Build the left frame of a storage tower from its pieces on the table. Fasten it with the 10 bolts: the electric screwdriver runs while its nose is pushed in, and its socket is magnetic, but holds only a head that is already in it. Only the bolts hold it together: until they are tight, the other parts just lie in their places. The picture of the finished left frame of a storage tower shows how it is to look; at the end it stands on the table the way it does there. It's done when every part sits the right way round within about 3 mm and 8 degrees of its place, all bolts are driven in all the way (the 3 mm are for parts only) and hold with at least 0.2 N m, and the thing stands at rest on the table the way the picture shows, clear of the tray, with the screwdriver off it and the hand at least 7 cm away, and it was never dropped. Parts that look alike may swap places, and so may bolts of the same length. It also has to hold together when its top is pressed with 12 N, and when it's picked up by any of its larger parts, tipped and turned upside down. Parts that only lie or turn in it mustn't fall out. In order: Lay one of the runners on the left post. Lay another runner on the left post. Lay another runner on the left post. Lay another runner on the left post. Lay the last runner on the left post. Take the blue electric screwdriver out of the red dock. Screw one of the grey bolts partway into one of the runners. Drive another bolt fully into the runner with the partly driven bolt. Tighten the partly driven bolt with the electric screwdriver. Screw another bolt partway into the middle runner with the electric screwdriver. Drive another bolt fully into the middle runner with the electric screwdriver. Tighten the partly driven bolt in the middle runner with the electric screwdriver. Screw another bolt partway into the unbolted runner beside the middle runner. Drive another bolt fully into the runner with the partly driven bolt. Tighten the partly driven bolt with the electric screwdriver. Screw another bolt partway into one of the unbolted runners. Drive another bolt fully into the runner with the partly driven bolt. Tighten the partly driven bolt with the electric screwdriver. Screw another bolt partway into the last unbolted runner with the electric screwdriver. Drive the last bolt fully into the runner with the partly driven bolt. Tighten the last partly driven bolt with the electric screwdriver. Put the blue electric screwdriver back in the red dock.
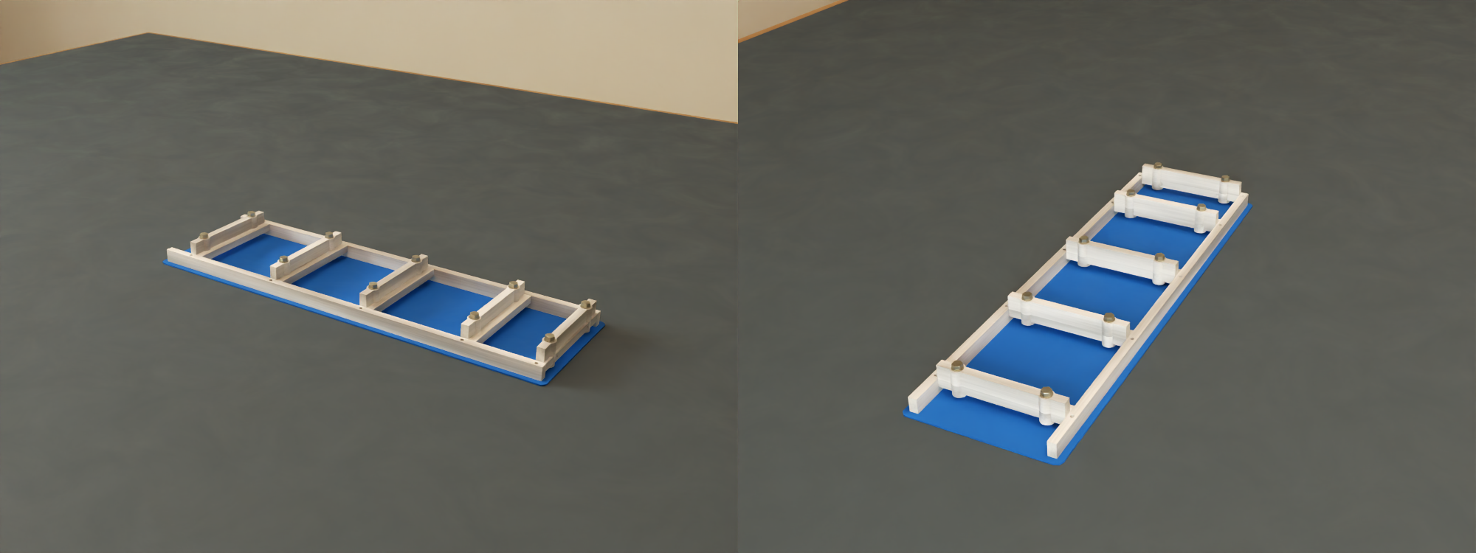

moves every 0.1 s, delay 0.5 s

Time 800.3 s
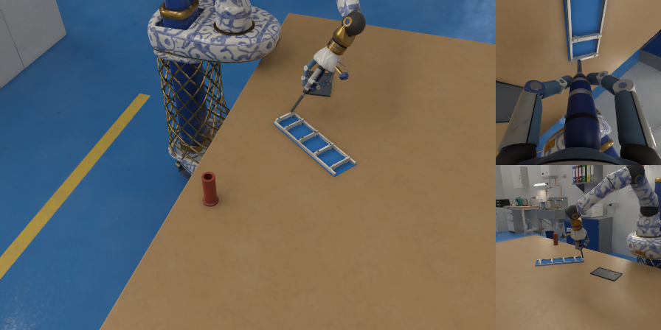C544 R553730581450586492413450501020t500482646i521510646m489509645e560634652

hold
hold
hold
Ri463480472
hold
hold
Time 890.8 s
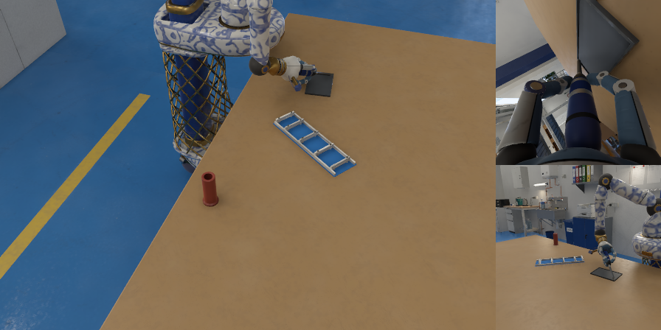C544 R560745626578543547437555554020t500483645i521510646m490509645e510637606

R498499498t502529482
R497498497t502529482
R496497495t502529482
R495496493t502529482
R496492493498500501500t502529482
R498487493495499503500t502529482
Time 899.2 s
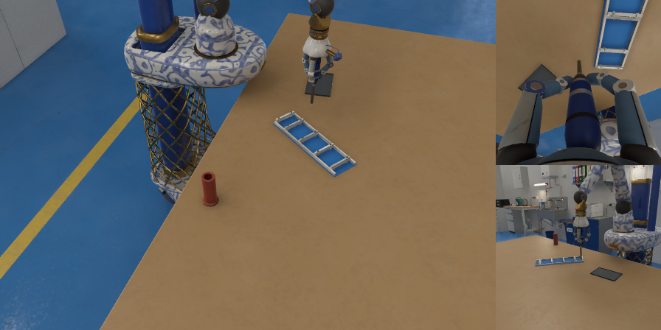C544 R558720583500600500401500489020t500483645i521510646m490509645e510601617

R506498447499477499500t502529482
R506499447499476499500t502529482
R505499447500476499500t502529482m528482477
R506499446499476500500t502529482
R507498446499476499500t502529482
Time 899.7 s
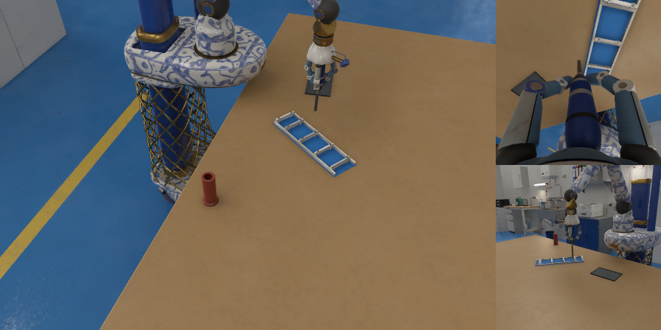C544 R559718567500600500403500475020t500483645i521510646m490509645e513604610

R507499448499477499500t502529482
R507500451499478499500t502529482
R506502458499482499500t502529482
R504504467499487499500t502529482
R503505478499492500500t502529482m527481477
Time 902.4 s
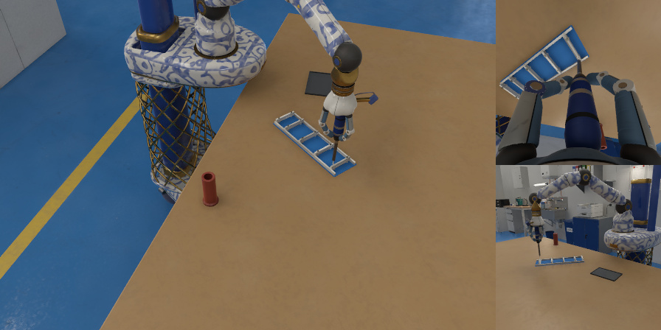C544 R565721512501600500451500413020t500483645i521510646m490509645e520630575

Rt502528482 B503502500
Rt502528482
Rt502529482
Rt502529482
Rt502529482
Rt502528482
Rt502528482
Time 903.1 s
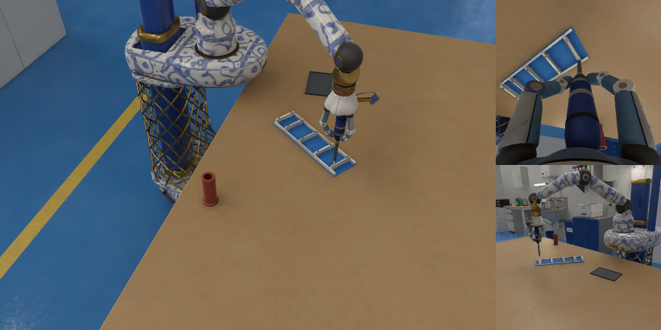C544 R565721512501600500451500413020t500483645i521510646m490509645e521630575

Rt502529482
Rt502529482
Rt502529482
Rt502528482
Rt502528482
Rt502529482
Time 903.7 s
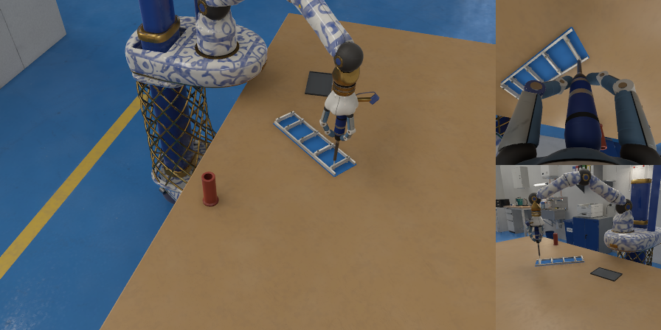C544 R565721512501600500451500413020t500483645i521510646m490509645e521630575

Rt502529482
Rt502529482
Rt502528482
Rt502528482
Rt502529482
Rt502529482
Rt502529482
Rt502528482
R500500500t502528482
R500503500t502529482
R500505500t502529482e500506500
R500505500t502529482
Rt502528482
R500499500t502528482
Rt502528482
Rt502529482
Rt502529482
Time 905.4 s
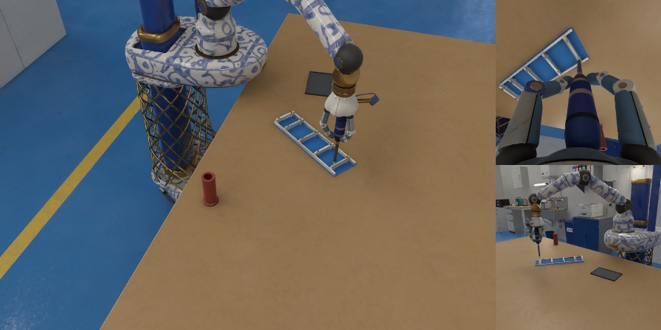C544 R566722512501600500451500413020t500483645i521510646m490509645e521631575

Rt502528482
Rt502528482
R500499501t502529482
R501499502t502529482
Rt502528482
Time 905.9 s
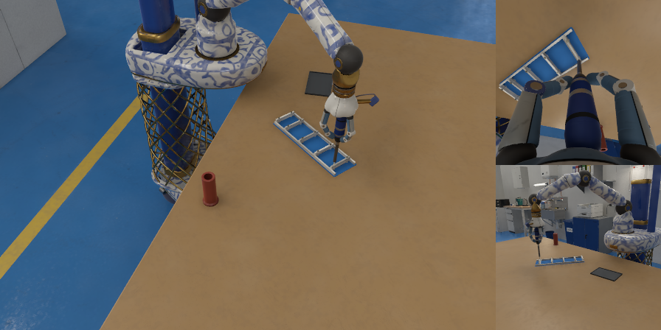C544 R566723512501600500451500413020t500483645i521510646m490509645e521632575

R499500501t502528482
R498500500t502529482
R498500499t502529482
R499499498t502528482
R500500498t502528483
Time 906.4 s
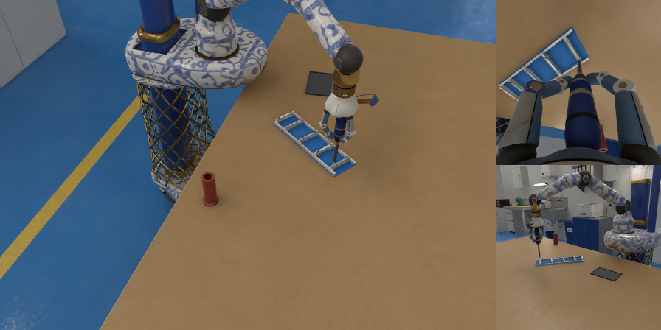C544 R566723512501600500451500413020t500483645i521510646m490509645e521632575

R501500499t502528483
R501500499t502528483
R501500500t502528482
R501500501t502529482
R501500502t502529482
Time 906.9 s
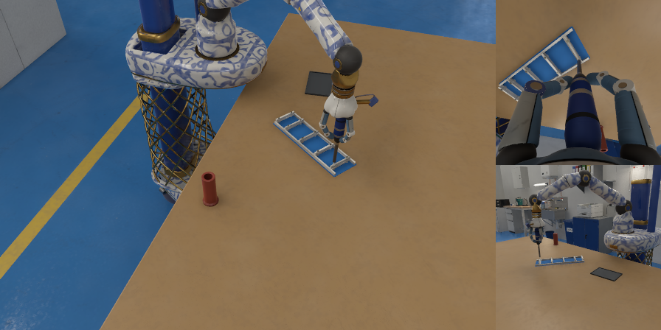C544 R565723512501600500451500413020t500483645i521510646m490509645e521632575

R500500502t502528483
Rt502528482
R499499500t502529482
Rt502529482
R499499500t502528483
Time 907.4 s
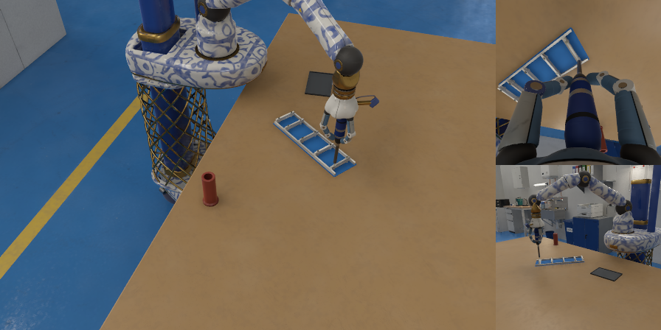C544 R566724512501600500451500413020t500483645i521510646m490509645e521632574

Rt502528483
Rt502529482
Rt502529482e506500504
R500499500t502528483
Rt502528483i463479471
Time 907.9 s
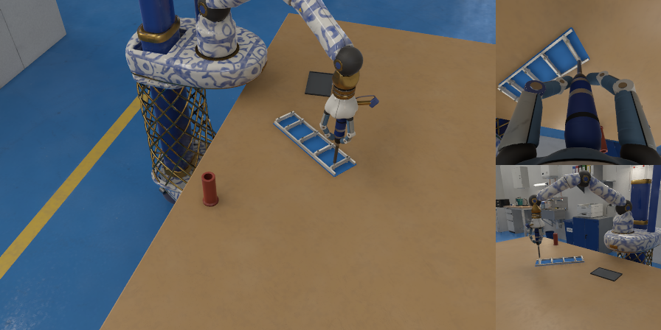C544 R566724512501600500451500413020t500483645i521510646m490509645e521632575

Rt502529482
Rt502529482
Rt502529482
Rt502529482
Rt502529482
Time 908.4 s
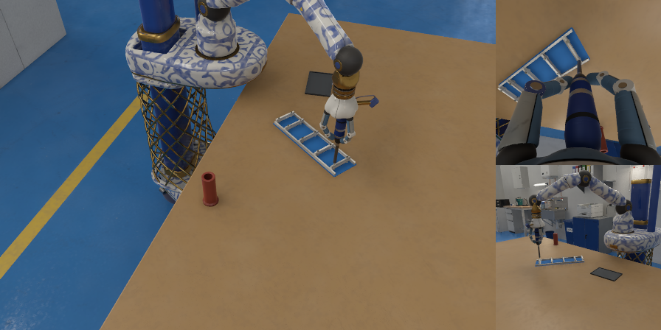C544 R566724512501600500451500413020t500483645i521510646m490509645e523632576

Rt502529482
Rt502529482
R500500500t502529482
R500501500t502529482
R500502500t502529482
R500502500t502529482
Rt502529482
R500500500t502528483
R501500500t502528483
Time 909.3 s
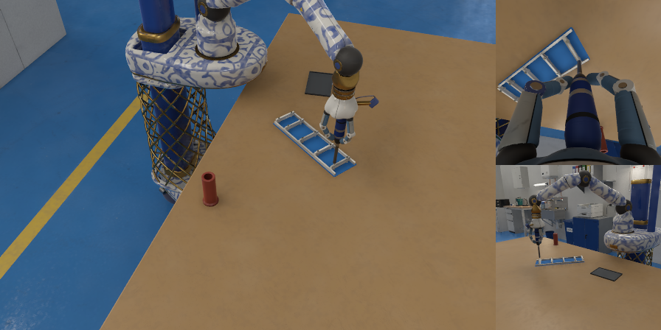C544 R566724512501600500451500413020t500483645i521510646m490509645e523632576

Rt502529482
Rt502529482
R500500501t502529482
R499500502t502529483
Rt502529482i464478471
R498500500t502528482
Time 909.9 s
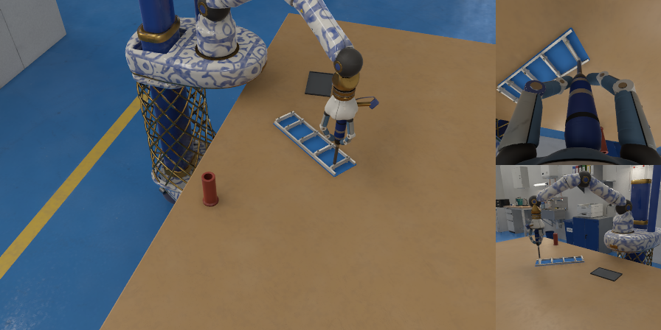C544 R566725512501600500451500413020t500483645i521510646m490509645e523633575

Rt502528482
R499500498t502528482
Rt502528483
R500499498t502528483
R501500499t502528483
R502500500t502528483
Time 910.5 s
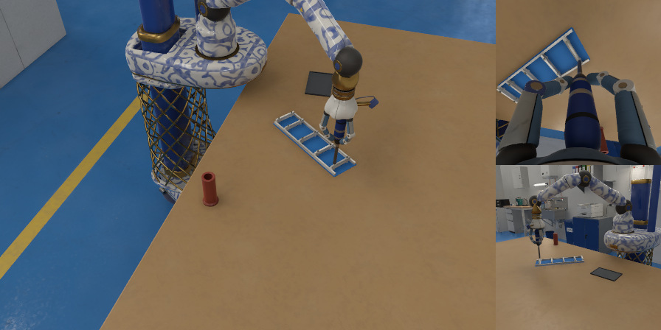C544 R566725512501600499451500413020t500483645i521510646m490509645e523632576

Rt502528483
R500499501t502528483
Rt502528483
Rt502528483
Rt502528483
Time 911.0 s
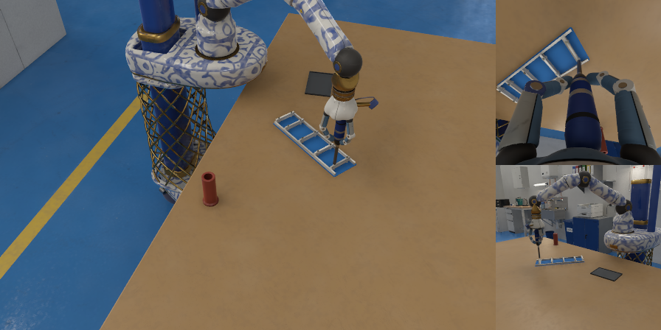C544 R566725512502600500451500413020t500483646i521510646m490509645e523633575

Rt502528483
Rt502528483
Rt502528483e505500504
Rt502528483
Rt502528483
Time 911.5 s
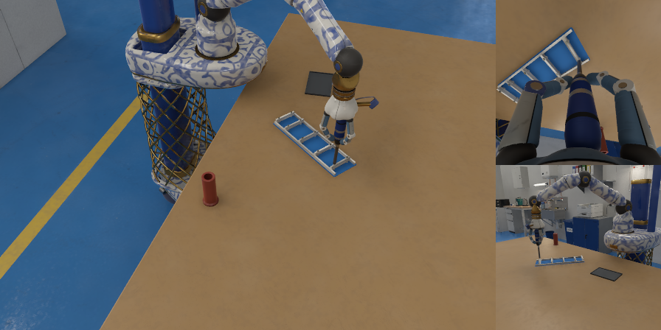C544 R566725512501600500451500413020t500483646i521510646m490509645e523633575

Rt502528482
Rt502528483
Rt502528483
Rt502528483
Rt502528483
Rt502528483
Rt502528483
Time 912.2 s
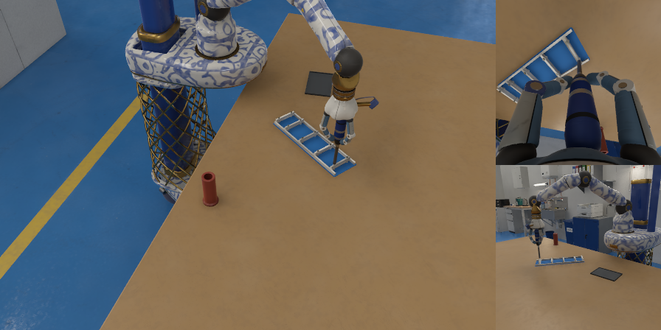C544 R566725512501600500451500413020t500483646i521510646m490509645e524633576

Rt502528483
Rt502528483
Rt502528483
Rt502528483
Rt502528483
Rt502528483
Rt502528483
Rt502528483
Rt502528483i463479471
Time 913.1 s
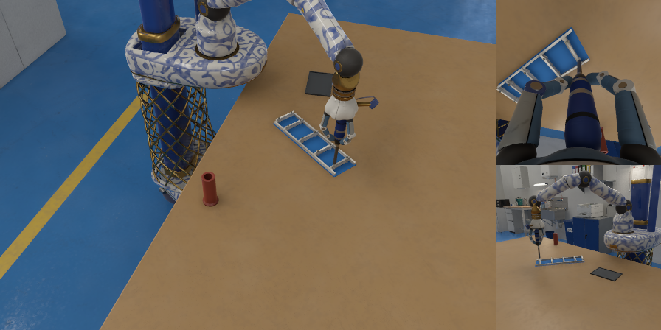C544 R566725512501600500451500413020t500483646i521510646m490509645e524633576

Rt502528483
Rt502528482
Rt502529482
Rt502529482
Rt502528483
Rt502528483
Rt502528482
R499500500t502529482
R499503500t502529482
R500506500t502528483e500506500
R500507500t502528483
Rt502528483
Rt502528483
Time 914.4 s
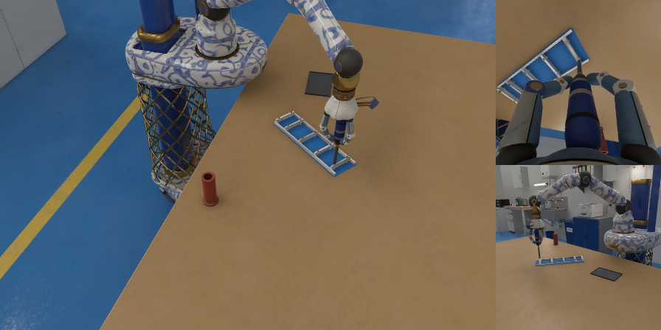C544 R566725512501600500451500413020t500483645i521511646m490509645e524633576

Rt502528483
Rt502528483
Rt502528483
Rt502528483
Rt502528483
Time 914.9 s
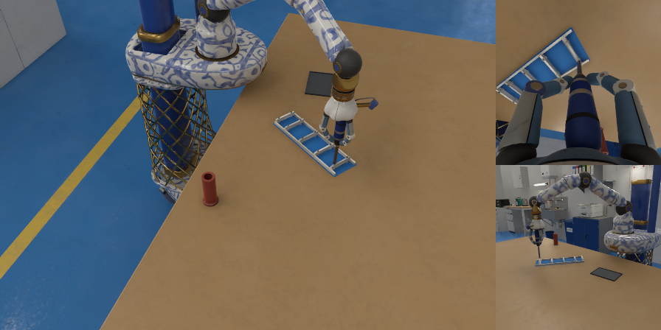C544 R566726512502600499451500413020t500483646i521510646m490509645e524634576

Rt502528483
Rt502528483
Rt502528483
Rt502528483
Rt502528483
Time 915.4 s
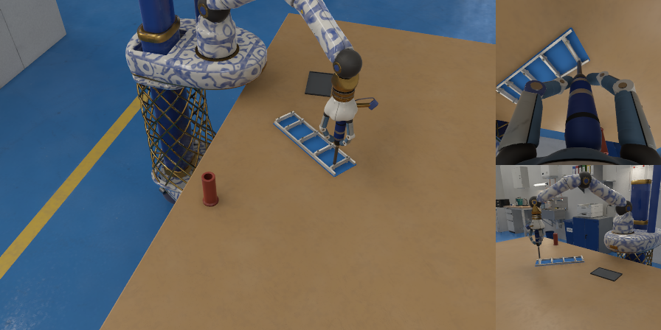C544 R566726512502600499451500413020t500483646i521510646m490509645e524634576

Rt502528483i464478471
Rt502528483
Rt502528483
Rt502528483
Rt502528483
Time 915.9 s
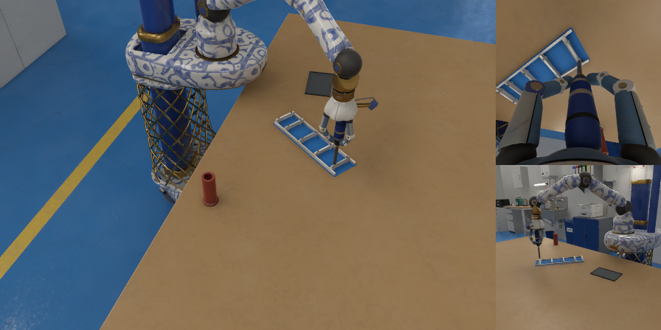C544 R566726512502600499451500413020t500483646i521510646m490509645e524634576

Rt502528483
Rt502528483
Rt502528483
Rt502528483
Rt502528483
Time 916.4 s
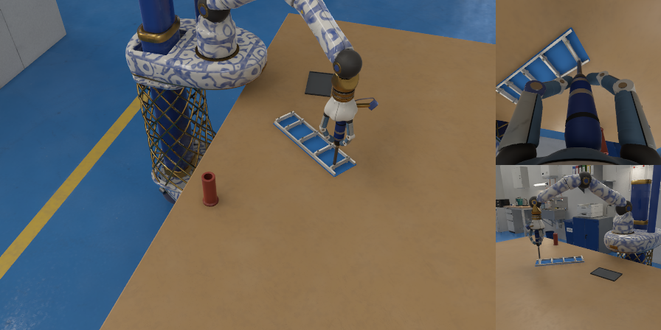C544 R566726512502600499451500413020t500483646i521510646m490509645e524634576

Rt502528483
Rt502528483
Rt502528483
Rt502528483
Rt502528483
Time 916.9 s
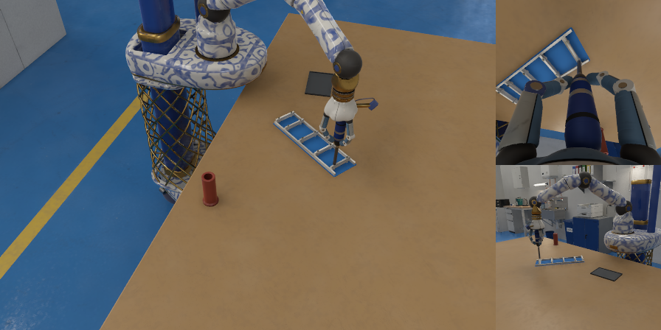C544 R566726512501600499451500413020t500483646i521510646m490509645e524634576

Rt502528483
Rt502528483
Rt502528483
Rt502528483
Rt502528482
Rt502528482
Rt502528483
Rt502528483
Rt502528483
Rt502528482
Rt502528482
Rt502528483
R500505500t502528483
R500507500t502528483
R500508500t502528482i463479471
R500508500t502528482
R500508500t502528483
R500509500t502528483
R500510500t502528483
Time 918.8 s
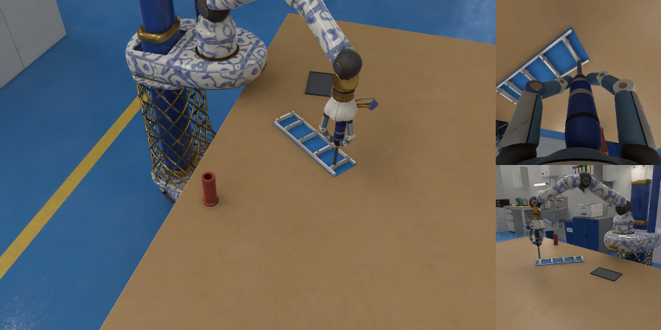C544 R566727512502600499451500413020t500483646i521510646m490509645e524634576

Rt500529482i464480473m531479472
hold
R500510500
hold
R500510500m530479472
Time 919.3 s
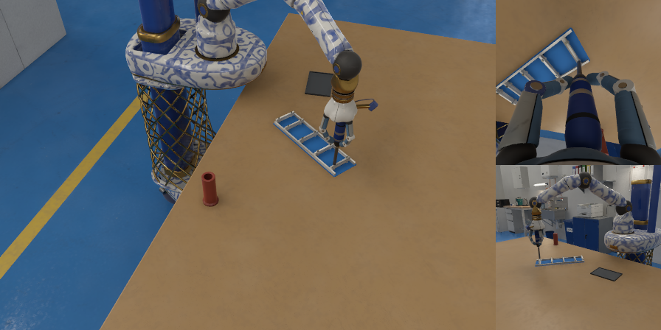C544 R566727512502600499452500413020t500483645i521510646m490509645e525635576

hold
R500510500
R500511500
hold
R500510500
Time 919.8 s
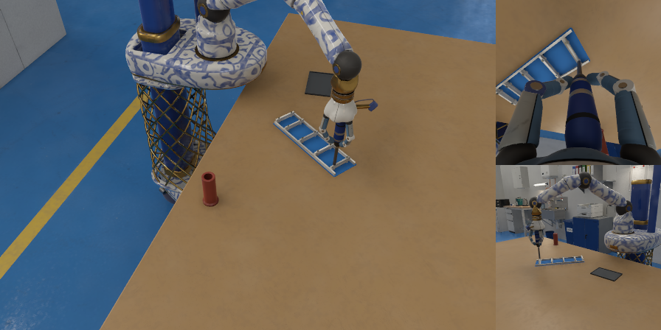C544 R566727512502600499452500413019t500483645i521511646m490509645e525635576

hold
R500510500
hold
R500511500
hold
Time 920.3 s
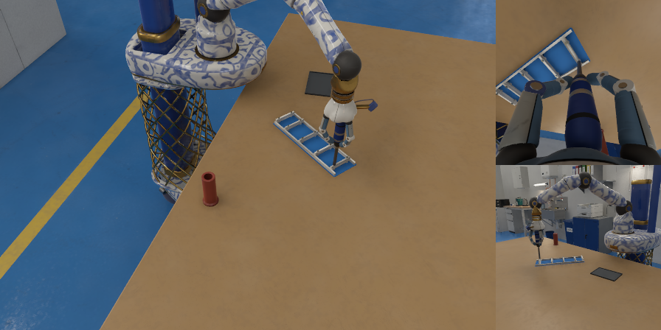C544 R566728512502600499452500413019t500483645i521511646m490509645e525635576

hold
Ri462482473
hold
hold
hold
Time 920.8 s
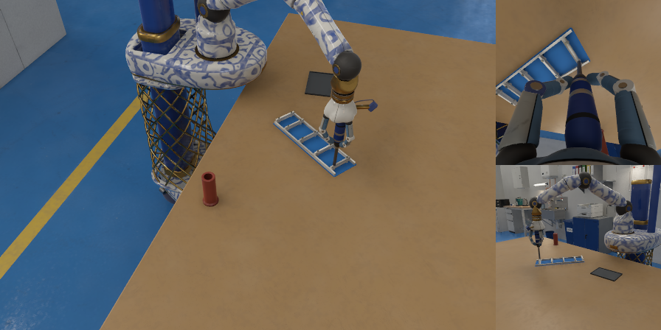C544 R566728512502600499452500413019t500483645i521511646m490509645e525635576

hold
hold
hold
hold
hold
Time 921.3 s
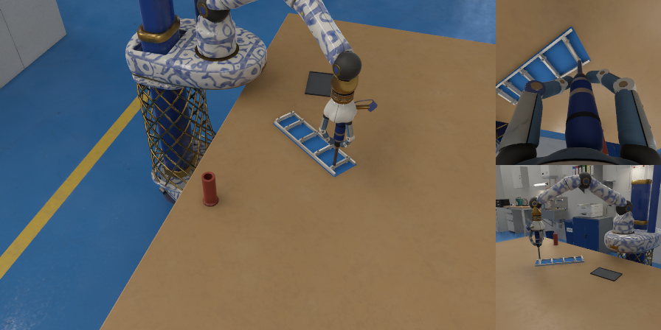C544 R565728512501600499452500412020t500484645i524508646m493511644e525635576

hold
hold
hold
hold
hold
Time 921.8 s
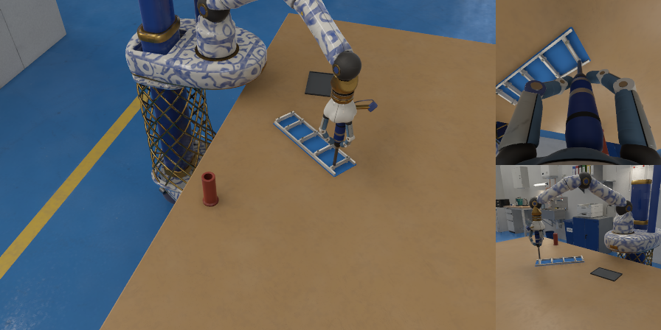C544 R566728512501600499452500413020t500484645i523508646m493511644e525635576

Re505507502
hold
hold
hold
hold
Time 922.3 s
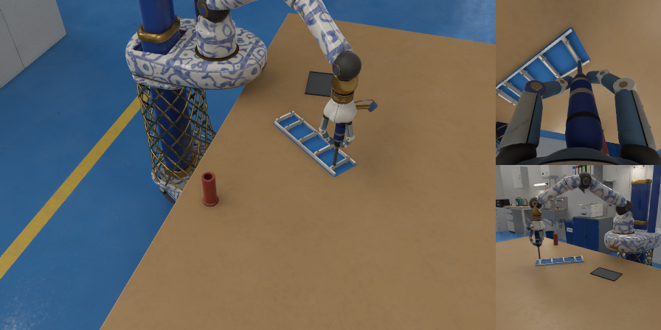C544 R566728512501600499452500413020t500484645i523509646m493511644e525635576

hold
hold
R500512499t500518491i474488487m518485486
Rt500503499i495498499m504497499
Rt500499500i501500500m499500500
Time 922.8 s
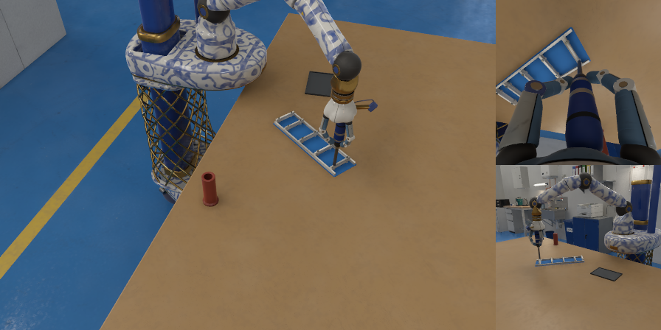C544 R566728512502600499452500413020t500484645i523509646m493511644e526636577

Rt500499500i501501500m499501500
Rt500499500i501501500
R500511500t500498500i502501500m499501500
Rt500495500i503503500m492503500
Rt500493500i502504500m487503501
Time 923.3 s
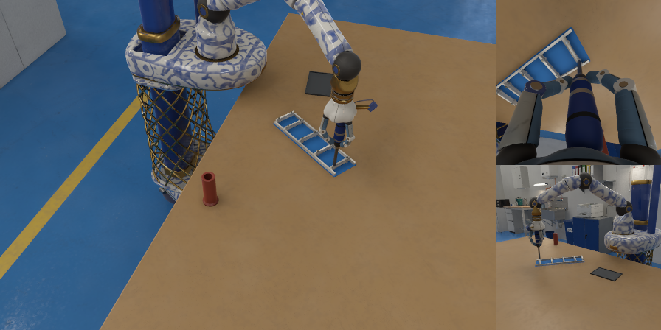C544 R566728512502600499452500413021t500483646i524509646m492511645e526636577

Ri499503500m489501501
Rt500498500i497501500m494499501
R501509500500500500500i496500500
R502504499499500497500
R503500499498500495500t500502500i497499500m502498500
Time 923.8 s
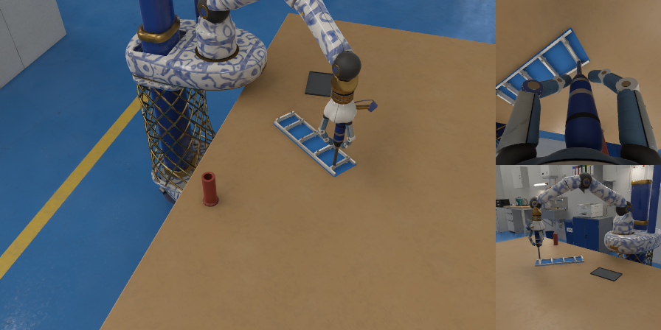C544 R566728512502600499451500413029t500478646i526511646m488513645e525636577

R501500499t500504499i494497498m506496498
Rt500514494i482490491m519489491
Rt500523489i472484483m528484482
R500502500t500518492i477487486m523487486
R501499500t500510496i485492492m515492492
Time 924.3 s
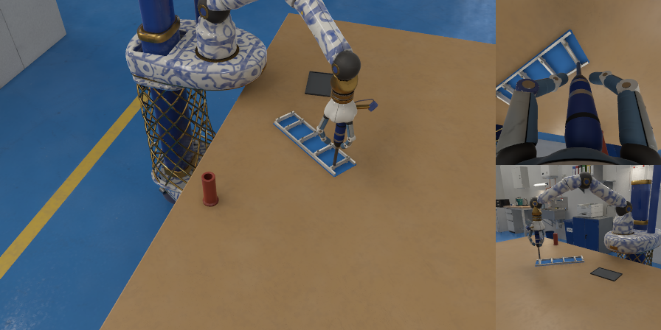C544 R566728512504600498452500413037t500473646i524514646m477514646e525634577

R501497499501500502500t500503499i492496497m507496497
R501498499504500506500t500501500i495498498m505497498
R500499499505500508500t500501500i496499499m503499499
R500499500503500506500t500499500i498500499m501500499
Rt500499500i499501500m500501500
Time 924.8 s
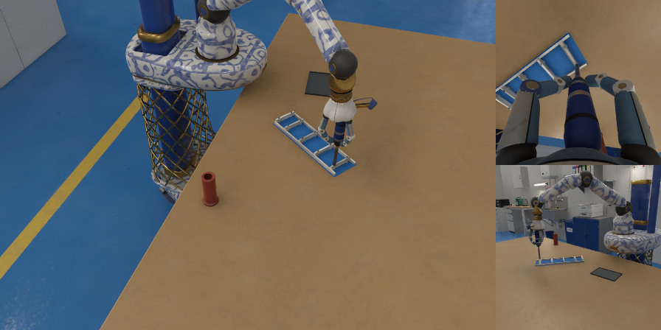C544 R567727512507600496451500413022t500481644i518510644m484509644e524633578

Rt500499501i499501500m499501501
R499500500t500502499i494498498m503498499
Rt500509496i487493494m511493494
Rt500514493i482490490m517490490
Rt500512495i483491491m515491491
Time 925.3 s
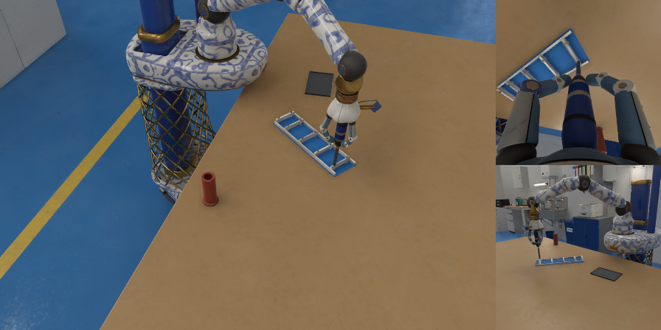C544 R567726511499600501452501413026t500479645i520511645m483510645e526638576

R500500500t500511495m514492492
R500501500i484492492
R500502500t500510496i485492492m513493493
Rt500509496
Ri486493493
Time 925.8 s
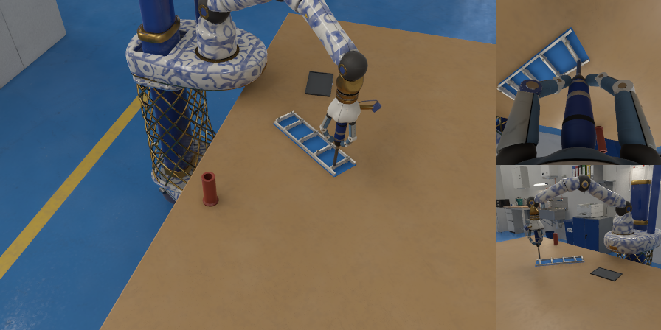C544 R567727511498600502451501413024t500480645i519510645m484509644e527638576

hold
hold
Rm513494493
hold
R499502500
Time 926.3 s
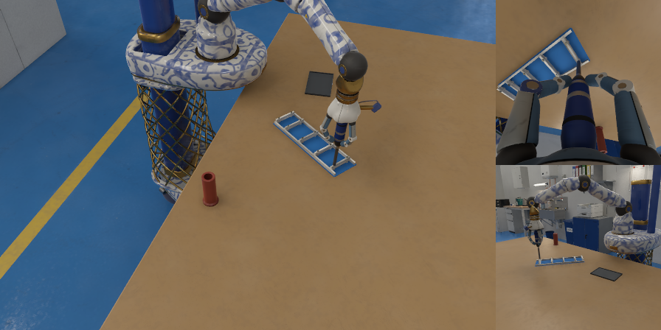C544 R567727511498600501451500413023t500480645i518510645m484509644e527639576

R499503500
hold
R500503500
R500503500
hold
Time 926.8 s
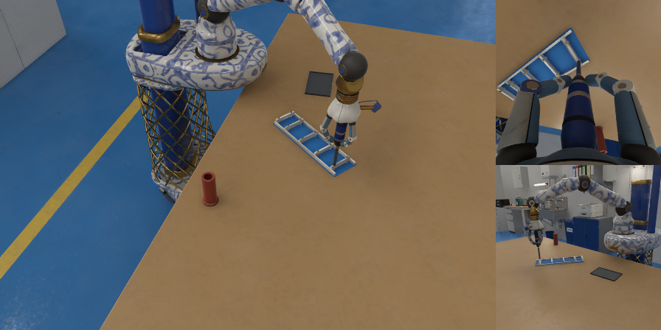C544 R567727511498600501451500413023t500480645i518510645m484509644e527639576

R500504500
hold
R500500500
Ri484496493m510491494
Ri483500493m507485494
